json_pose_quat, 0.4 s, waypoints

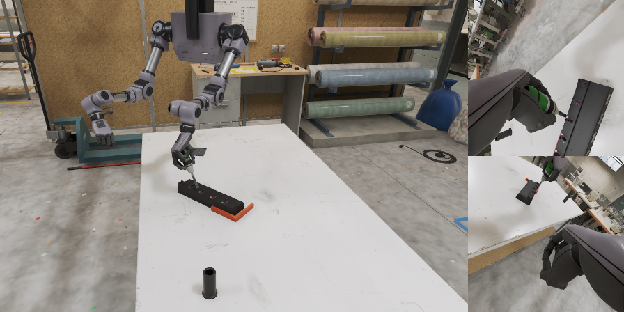R 579 -230 144, 0 0 -100, 50 87 0, 0, tips 16 41 108, 21 51 109, 5 44 70, -11 40 62, -27 38 56. L 640 238 178, -2 43 -90, -70 64 33, 28, tips 15 -25 124, 22 -68 125, 5 -68 125, -12 -43 56, -28 -40 51. Base. Camera 1704 847 831, -84 -32 -45, -36 93 2
{"right": {"position": [0.579, -0.230, 0.144], "rotation": [0.002, -0.258, -0.966, 0.000], "gripper": 0.000, "thumb": [0.016, 0.041, 0.108], "index": [0.021, 0.051, 0.109], "middle": [0.005, 0.044, 0.070], "ring": [-0.011, 0.040, 0.062], "little": [-0.027, 0.038, 0.056]}, "left": {"position": [0.640, 0.238, 0.178], "rotation": [0.073, -0.370, 0.902, 0.210], "gripper": 0.028, "thumb": [0.015, -0.025, 0.124], "index": [0.022, -0.068, 0.125], "middle": [0.005, -0.068, 0.125], "ring": [-0.012, -0.043, 0.056], "little": [-0.028, -0.040, 0.051]}, "base": [0.000, 0.000, 0.000]}

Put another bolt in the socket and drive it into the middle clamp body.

{"right": {"gripper": 0.001, "thumb": [0.016, 0.042, 0.107], "index": [0.021, 0.050, 0.108], "ring": [-0.012, 0.040, 0.062], "little": [-0.027, 0.038, 0.057]}, "left": {"position": [0.640, 0.238, 0.179], "gripper": 0.014, "thumb": [0.019, -0.059, 0.111], "index": [0.021, -0.048, 0.118], "middle": [0.005, -0.049, 0.117], "ring": [-0.012, -0.042, 0.056], "little": [-0.027, -0.040, 0.051]}}
